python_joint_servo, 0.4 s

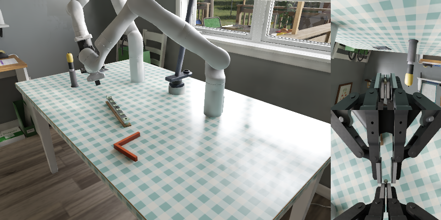R joints -31 20 -32 114 -8 52 74, 397 -277 945, -5 29 -96, 92 -35 -16, 2. L joints 33 55 -1 81 -78 66 -58, 411 -237 933, -38 -83 -41, 93 -34 -16, 15. Camera 981 1032 1339, -59 -68 -44, -76 65 -1
right.servo_j([-0.545, 0.347, -0.560, 1.992, -0.143, 0.915, 1.289])
right.gripper.move(0.002)
left.servo_j([0.571, 0.961, -0.024, 1.418, -1.358, 1.150, -1.017])
left.gripper.move(0.015)

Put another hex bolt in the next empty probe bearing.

right.gripper.move(0.000)
left.servo_j([0.567, 0.966, -0.027, 1.417, -1.362, 1.154, -1.013])
left.gripper.move(0.000)
